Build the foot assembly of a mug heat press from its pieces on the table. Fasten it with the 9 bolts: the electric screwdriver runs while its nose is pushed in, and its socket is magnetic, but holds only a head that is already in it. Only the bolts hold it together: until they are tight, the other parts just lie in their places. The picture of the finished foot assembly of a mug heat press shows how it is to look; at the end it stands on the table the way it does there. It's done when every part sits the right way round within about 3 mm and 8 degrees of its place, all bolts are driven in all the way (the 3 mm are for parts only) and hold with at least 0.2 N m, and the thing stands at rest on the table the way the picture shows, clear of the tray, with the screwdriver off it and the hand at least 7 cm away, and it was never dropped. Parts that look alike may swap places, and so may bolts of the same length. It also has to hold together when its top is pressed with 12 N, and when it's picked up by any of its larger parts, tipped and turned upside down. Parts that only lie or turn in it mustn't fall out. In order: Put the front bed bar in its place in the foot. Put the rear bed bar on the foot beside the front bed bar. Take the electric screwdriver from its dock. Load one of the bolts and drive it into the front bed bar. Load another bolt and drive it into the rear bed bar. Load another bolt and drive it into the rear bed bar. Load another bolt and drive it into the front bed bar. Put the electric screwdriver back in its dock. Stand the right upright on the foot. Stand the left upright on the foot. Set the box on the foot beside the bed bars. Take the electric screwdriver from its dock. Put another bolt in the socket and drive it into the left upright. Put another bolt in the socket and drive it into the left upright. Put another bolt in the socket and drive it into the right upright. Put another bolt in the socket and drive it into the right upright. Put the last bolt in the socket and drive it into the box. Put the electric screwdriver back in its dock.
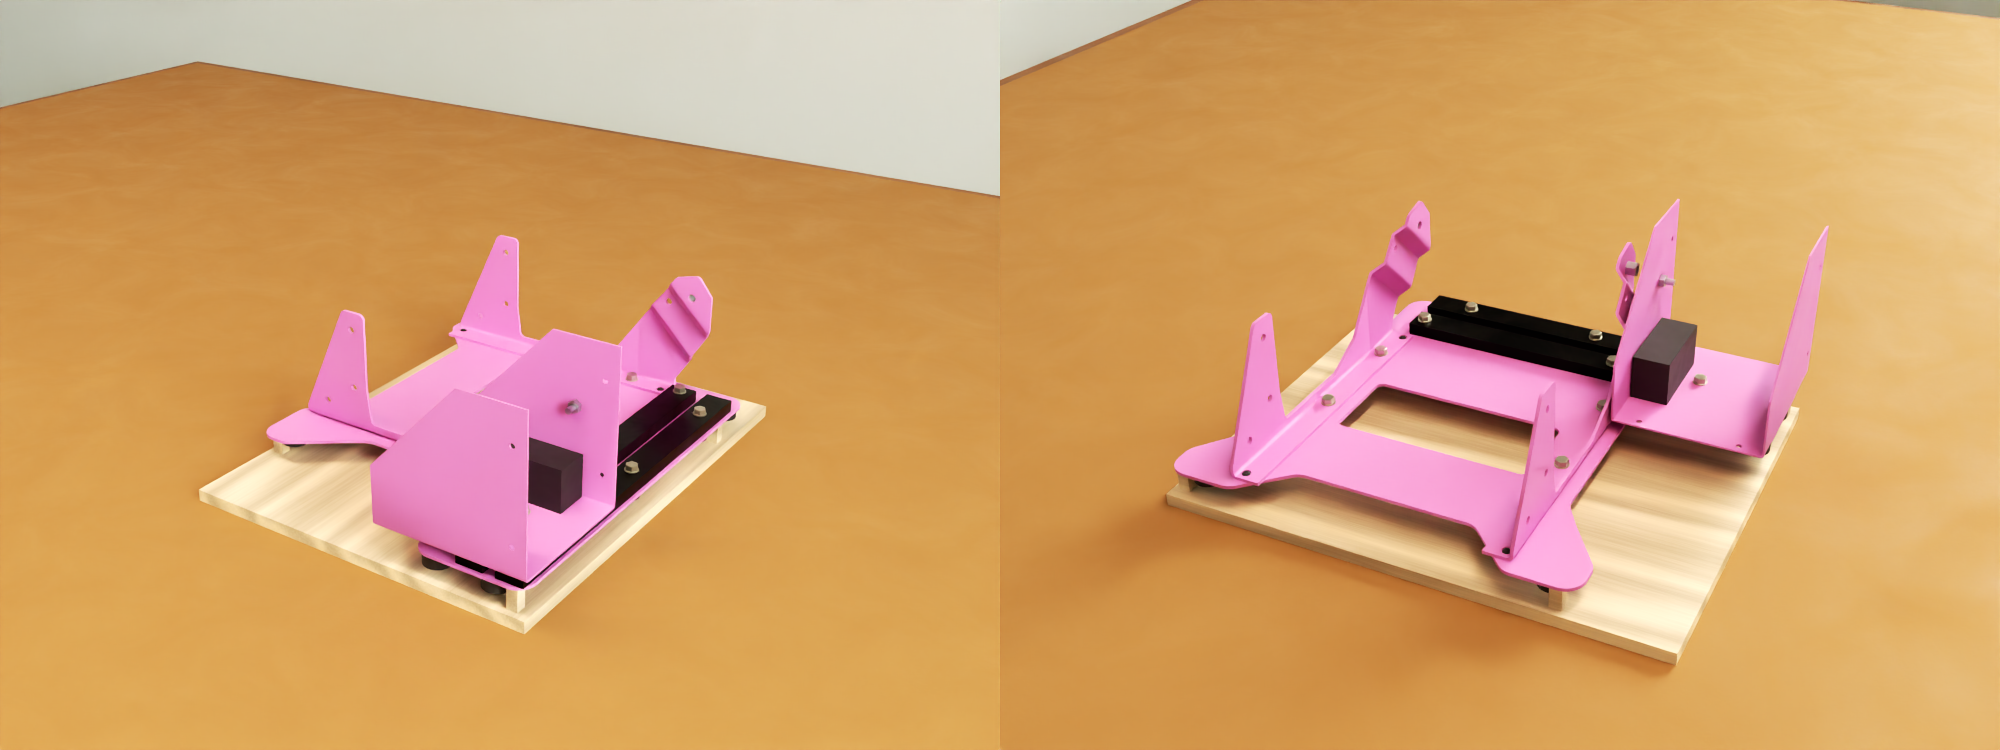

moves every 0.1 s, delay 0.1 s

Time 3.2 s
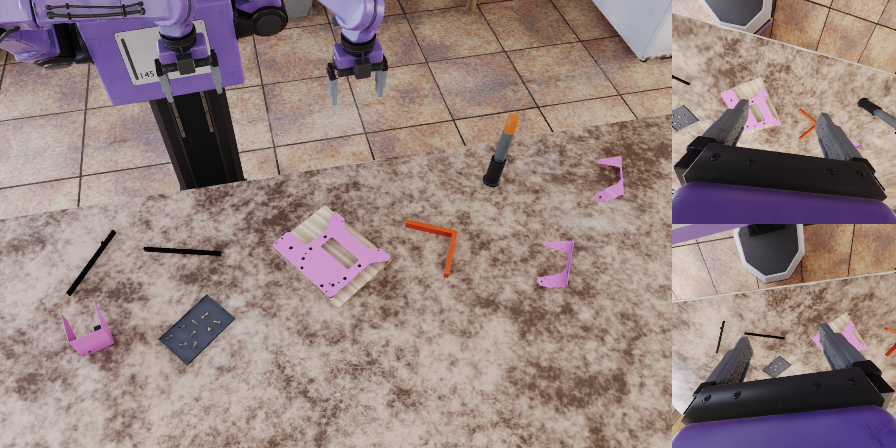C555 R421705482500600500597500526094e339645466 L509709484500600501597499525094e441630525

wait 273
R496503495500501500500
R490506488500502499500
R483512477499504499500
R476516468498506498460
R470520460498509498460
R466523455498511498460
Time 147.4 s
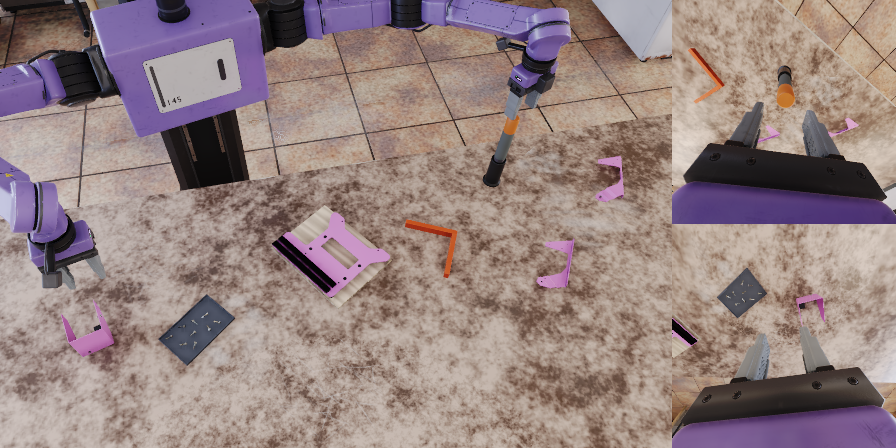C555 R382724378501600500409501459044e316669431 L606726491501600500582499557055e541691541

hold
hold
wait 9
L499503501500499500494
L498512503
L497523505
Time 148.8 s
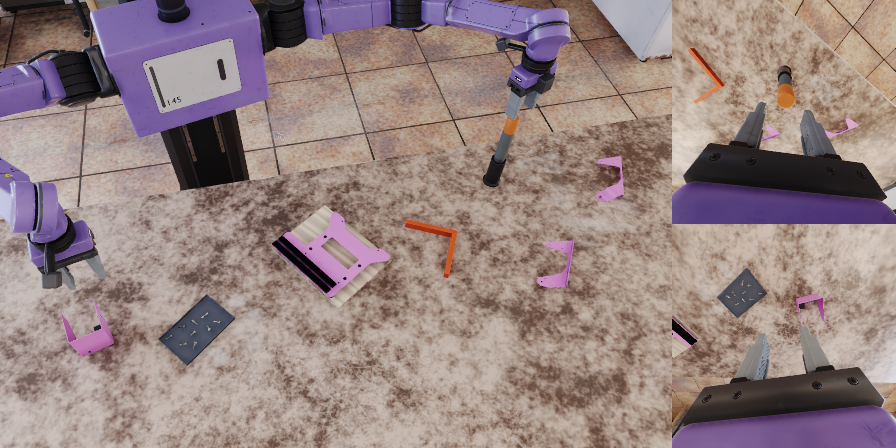C555 R382724378501600500409501459044e316669431 L605727491501600500582499557049e541691542

L498534505
L498540504
L499542502
L499541502
L498538501
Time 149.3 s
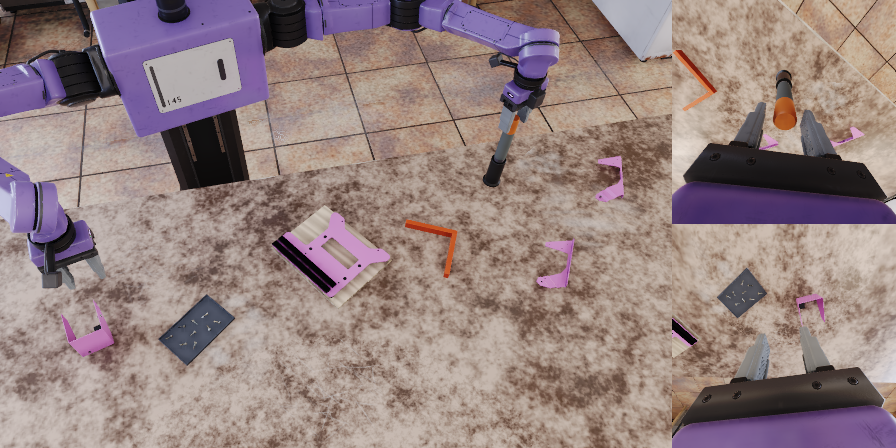C555 R382724378501600500409501459044e316669431 L605740492501600500582499558049e541694546

L498534501500500500500
L500528501
L501521500
L501512500
hold
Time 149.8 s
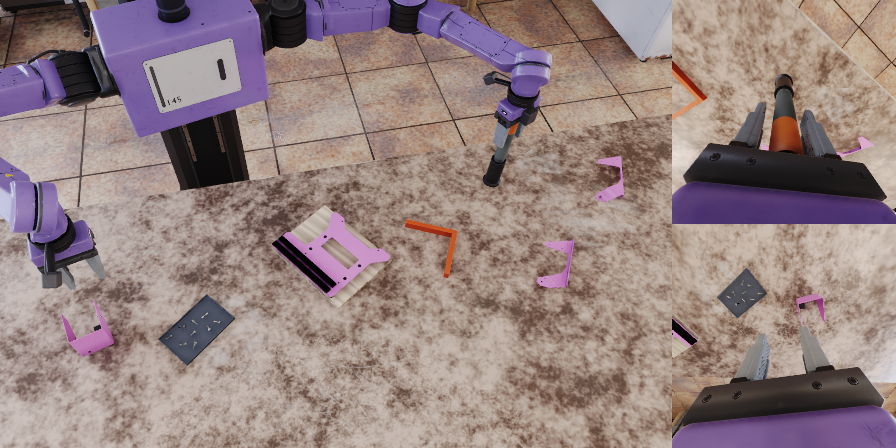C555 R382724378501600500409501459044e316669431 L605753492501600500582499557049e541697547

hold
hold
L500500500500500500460
L500500500500500500460
L500500500500500500460
L500500500500500500490
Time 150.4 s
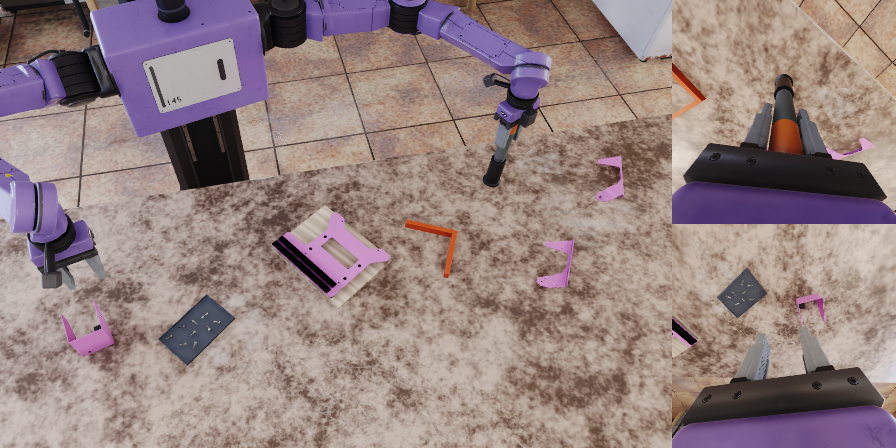C555 R382724378501600500409501459044e316669431 L605753492501600500582499557030e541697547

L500499500500500500490
L500493500500500500490
L500483501
L500469501
L499456501
L498449500e501494496
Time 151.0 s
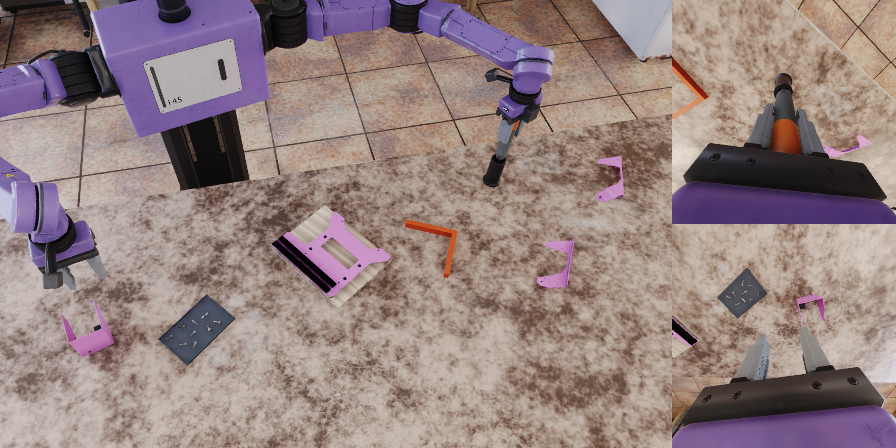C555 R382724378500600500409500459044e316669431 L605746493501600500582499557030e541696547

L498445500
L498448500
L499450501
L499457501
L499463500
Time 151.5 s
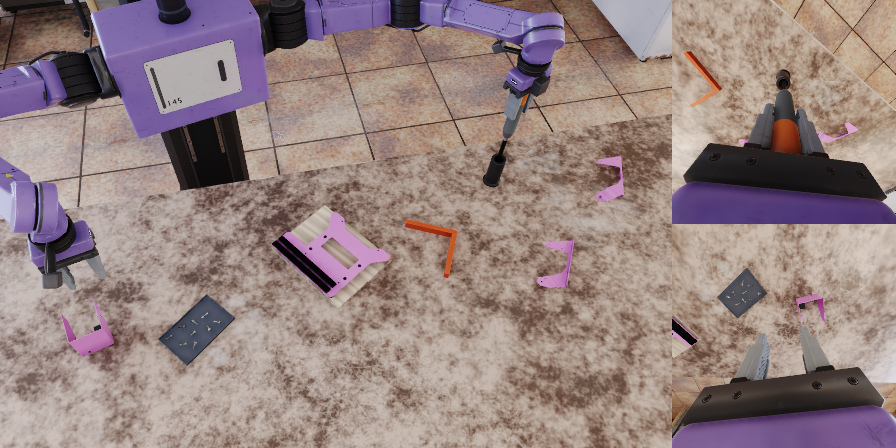C555 R382724378501600500409500459044e316669431 L605728493501600500582499558030e541693545

L499475500
L499485499
hold
hold
hold
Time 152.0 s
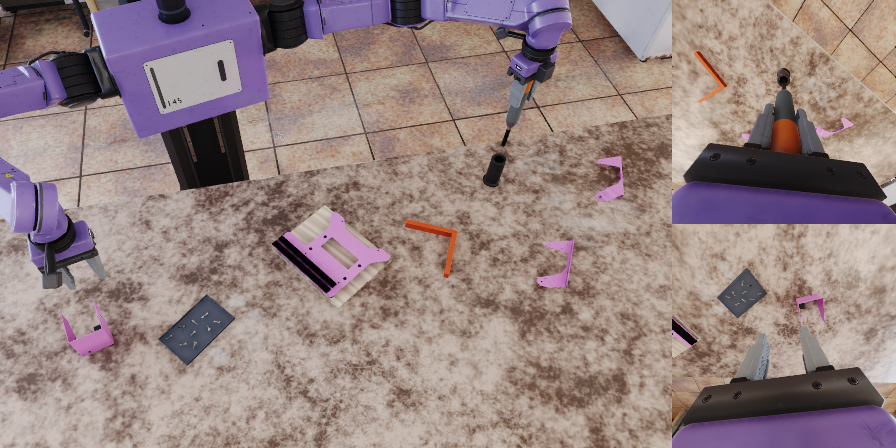C555 R382724378501600500409500459044e316669431 L604720493501600500582499558030e541690543

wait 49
R502503501500499500500
R507511502500498500500
R515522504500495500466
R524534507500492500500
R531543509500489500500 L500499500
R536551511500486500500
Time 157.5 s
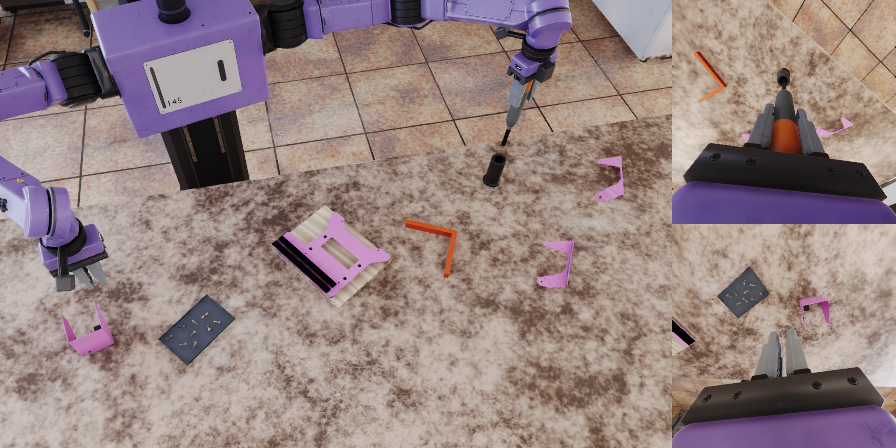C555 R387731379500600500411500454010e320671428 L604720493501600500582499558030e541690543

R539555513500483500500
R539557515500481499500
R539556515500481499500
R538554515500483499500
R535550513500485499500
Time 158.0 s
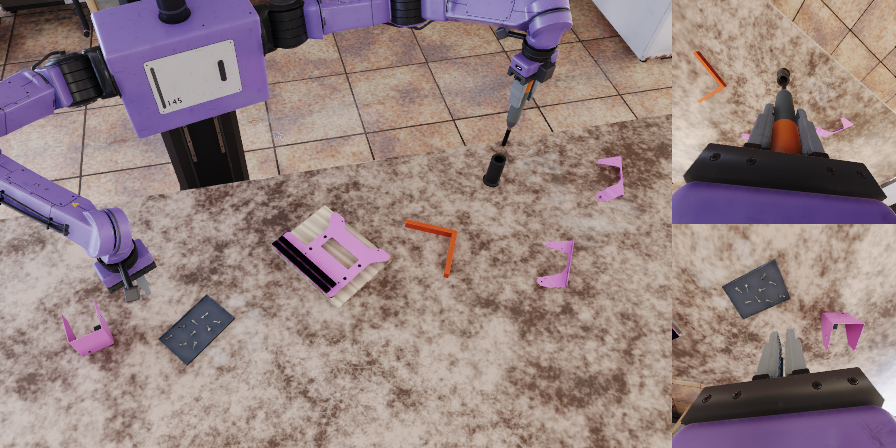C555 R401750384499600501423500437010e329675421 L605720493501600500582499558030e541690542

R530546511500488499500
R523541508500491499500
R515535505499494499500
R508527502
hold
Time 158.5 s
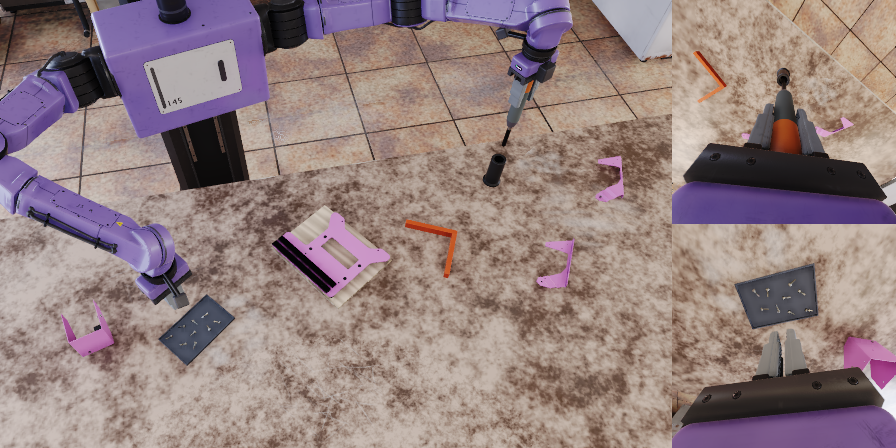C555 R413769388500600501434500425010e341682415 L605720493501600500582499558030e541690542

R501507500
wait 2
R499500500
hold
R499500500
hold
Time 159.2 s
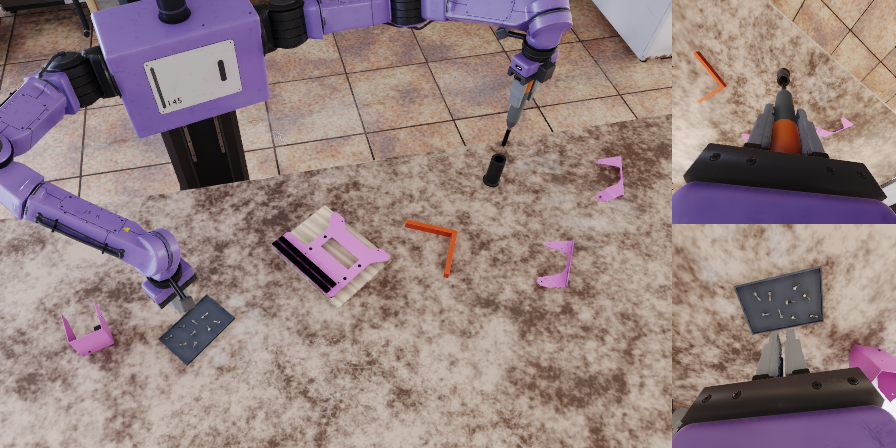C555 R413772388500600500435500424010e341683415 L605720493501600500582499558030e541690542

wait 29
R499497500
R499490500
R500484500500497501504
R504485501501488503500
R507492503501478506497
R508502503501469509500
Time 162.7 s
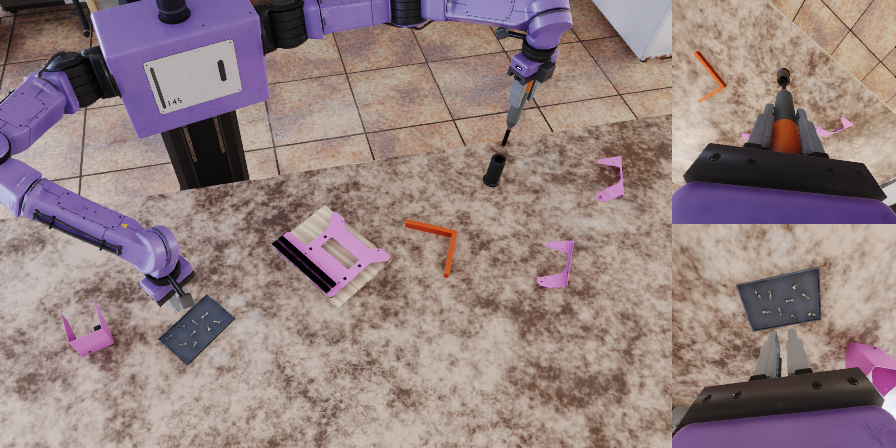C555 R414768388499600500440499420014e343681415 L604720493501600500582499558030e541690542

R508510502500464511500
R506514502500462511500
R505515501500461511500
R504515501501461511500
R503515501501461511500
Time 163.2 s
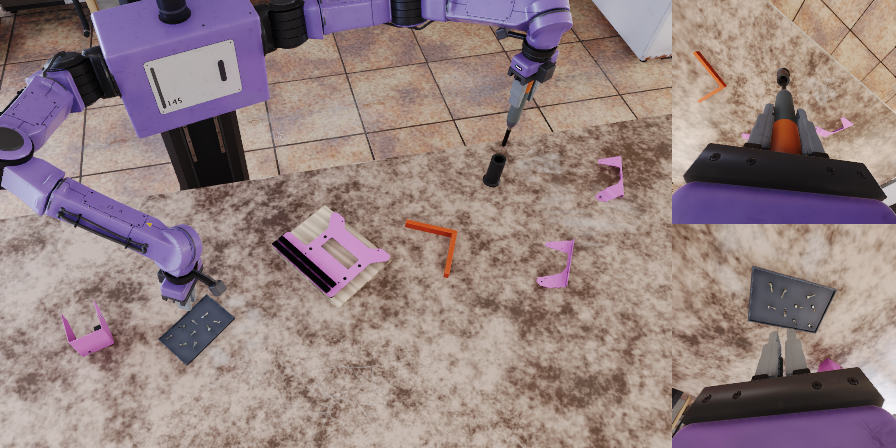C555 R416772389486599497480495402011e352680414 L605720493501600500582499558030e541690542

R504516500501461511500
R503516500500463511500
R503516500500465510500
R502516500500469509500
R502517500500473507500
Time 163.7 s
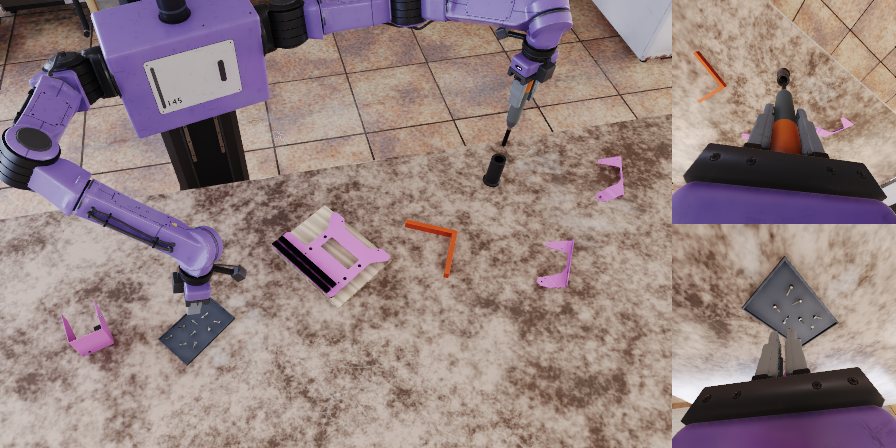C555 R418779389474596487537497407011e365680414 L605720493501600500582499558030e541690542

R502518500500479506500
R501519500
R501518500
R500513500
hold
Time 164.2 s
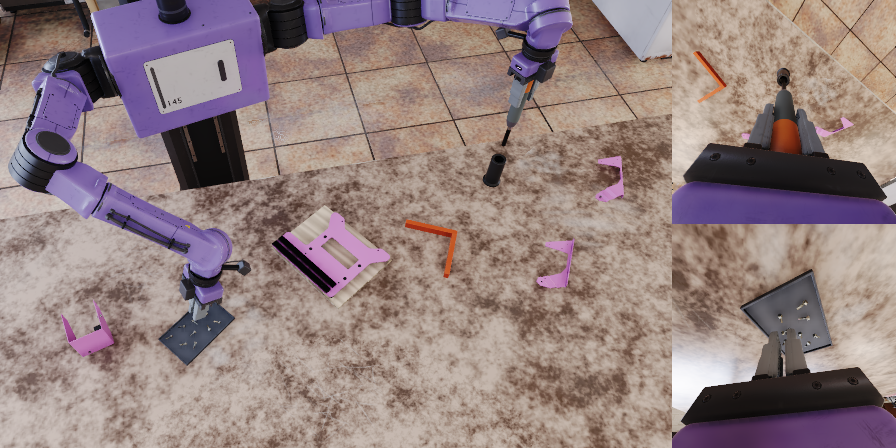C555 R419786389472594481557500418011e369684414 L605720493501600500582499558030e541690542

hold
hold
hold
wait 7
R500502500500499500500
R500505500500498500500
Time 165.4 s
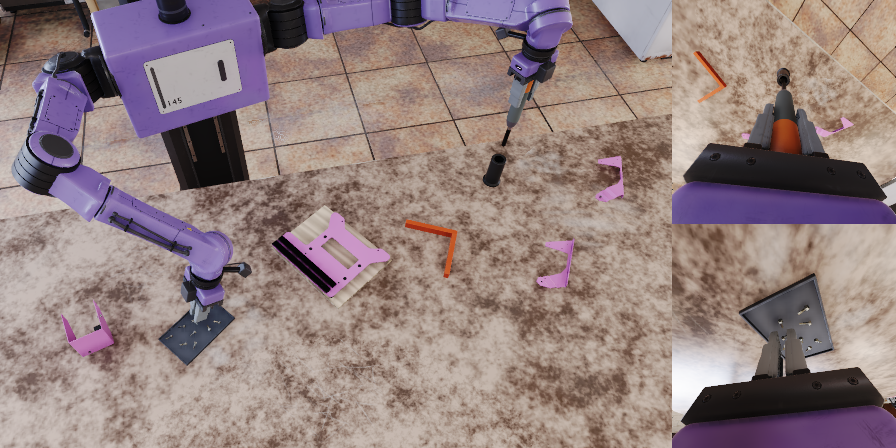C555 R419787389472594481557500418011e369684414 L605720493501600500582499558030e541690542

R501507500
R501507500500498500500
R501506500
R500504500
R500503500
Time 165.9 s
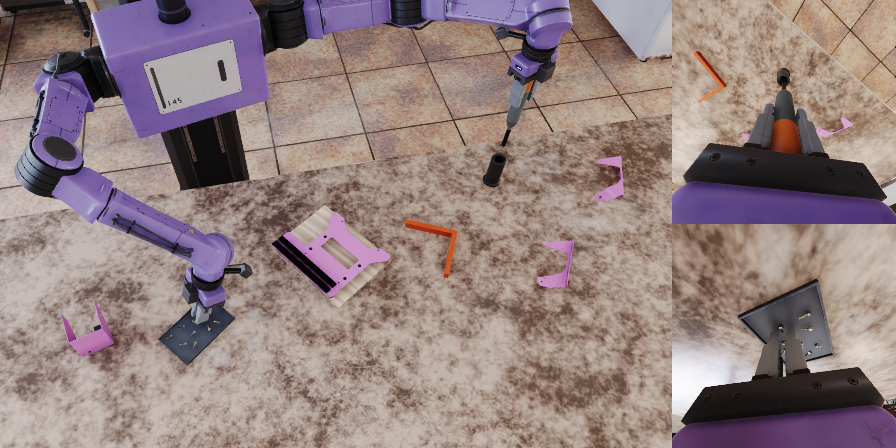C555 R419790389472594480559500419011e370686414 L605720493501600500582499558030e541690542

R499503500
R499503500
R499503500
R500503500
R500500500
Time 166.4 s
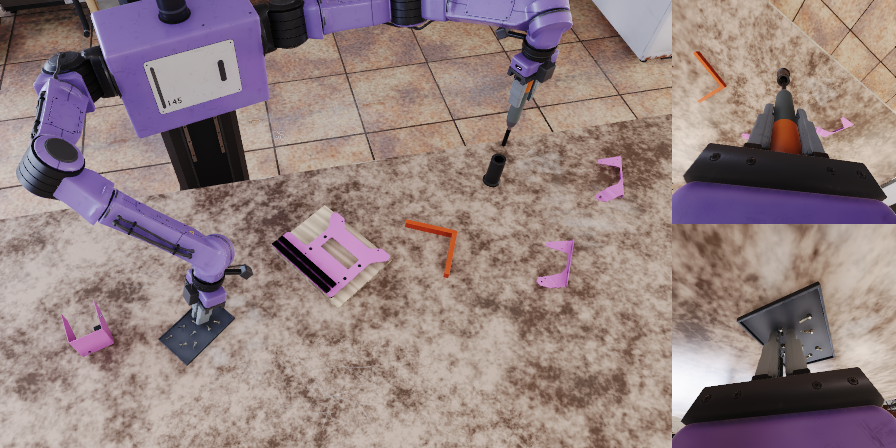C555 R419790389472594480559500419011e371686414 L604720493501600500582499558030e541690542

hold
hold
hold
hold
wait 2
R499500500500500500489
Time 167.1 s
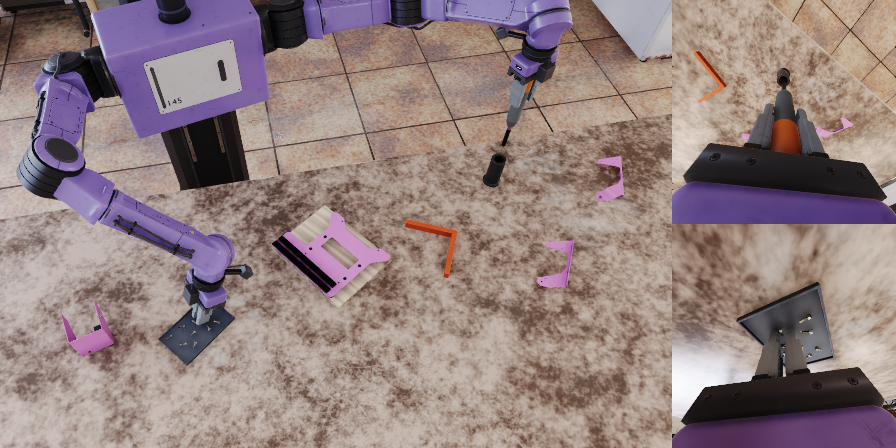C555 R419790389472594480559500419011e371686414 L604720493501600500582499558030e541690542

hold
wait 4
R499501500
hold
hold
hold
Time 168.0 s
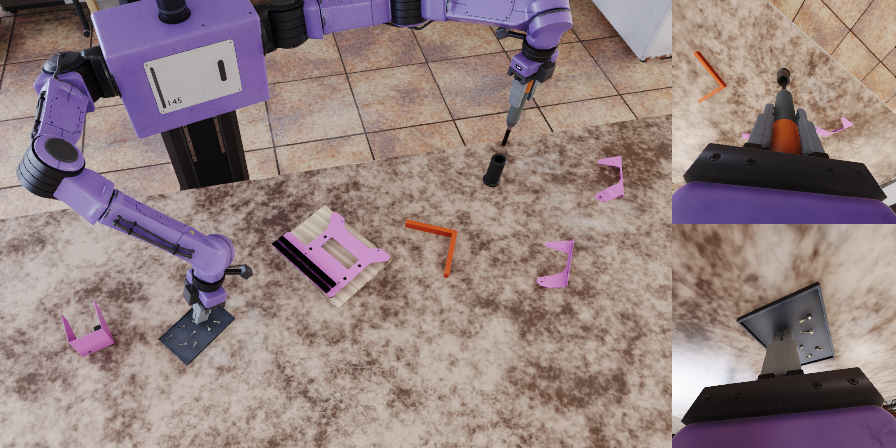C555 R419790389472594480559500419002e371686414 L605720493501600500582499558030e541690542

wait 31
R499500500
R499494500 L498491499500501500500
R499485500501499499500 L495482498500502500500
R498473503505499494500 L483478491500506499500
R495464507511498488500 L468482484501512498500
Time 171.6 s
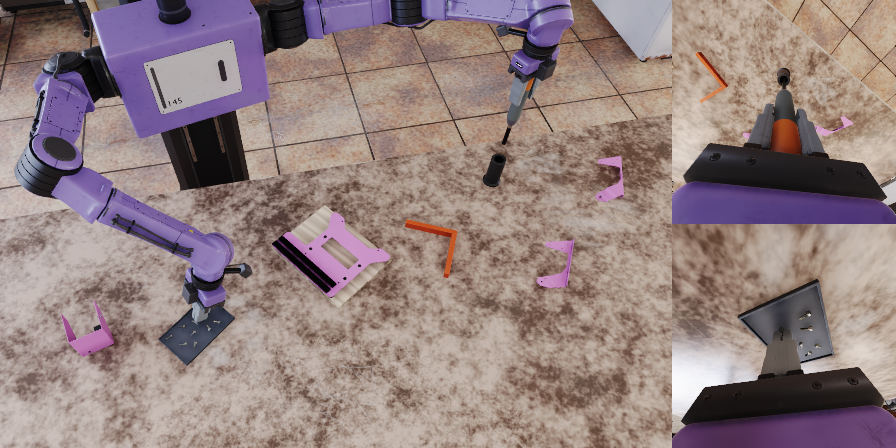C555 R419787389473594481559500419002e368684414 L603717492501600500583499556030e541689542

R497465516517498480500 L453491476501519497500
R504471523522497474500 L443498470501525497500
R517484527525497471500 L438504467501530498500
R530497527527497469500 L437506467502533498500
R539507526527496469500 L437508468502536498500
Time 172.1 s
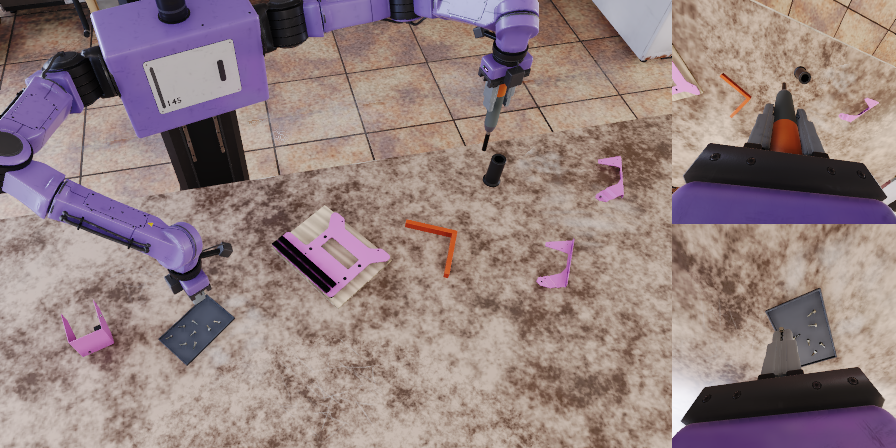C555 R423777397505600508563503422002e348685414 L583715481506600501596494526030e540691548

R543511523527497468500 L438508468503538498500
R544511523527497468500 L437508467503541498500
R544510522526497468500 L436507467503543498500
R543510521525497469500 L437507468503544498500
R542510519523497471500 L439507469503544498500
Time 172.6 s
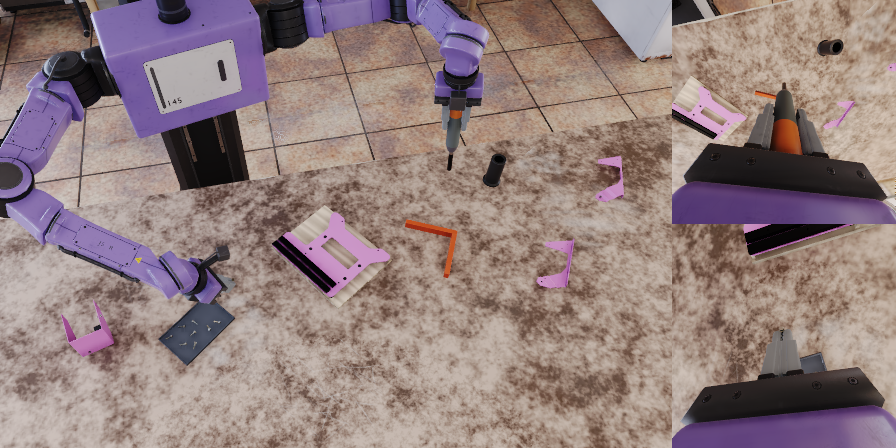C555 R438781406539583539567503426002e345700413 L561718470510600501597491477030e541691547

R539509517521498475500 L441506469503544499500
R535509516518499478500 L441506468503545499500
R530508514514499483500 L441506467503545500500e502496468
R524508512510499487500 L442506467503545500500
R517505509507500492500 L442507468503545500500
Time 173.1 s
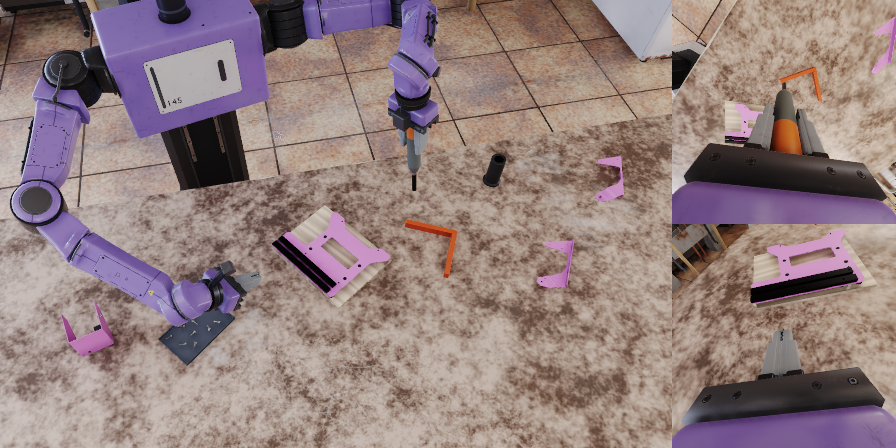C555 R453784412560553560571500429002e353720416 L535721456512599499562492422030e541688536

L442507469503545500500
L441507470503545501500
L440507471504545501500
L439507470504545501500
L438508469503545502500
